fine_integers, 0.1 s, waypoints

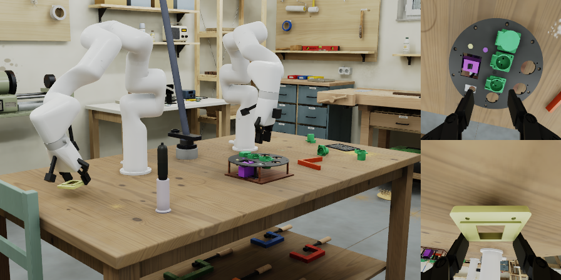R 168 -653 54, -9 47 -88, -95 -32 -8, 73. L 458 -15 157, -9 -6 -99, -22 98 -4, 57. Camera 1681 -1496 498, -70 69 -18, 70 72 0
16761,-65326,5426,-22472,15874,4984,7282,45811,-1487,15715,3308,-30286,783,5715

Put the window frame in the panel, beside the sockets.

18778,-60446,7354,-22189,13411,3351,6338,45077,-2520,17416,6930,-28540,1683,8878
